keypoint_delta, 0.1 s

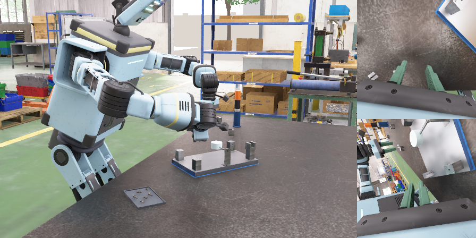R 61 391 1471, -14 50 85, 8 86 -50, 12. L 144 452 1852, 0 100 0, -60 0 -80, 47. Base. Camera 558, 0 22 97, 100 0 0

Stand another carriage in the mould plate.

R500500500501500500501500500 L483511547509500494485500509
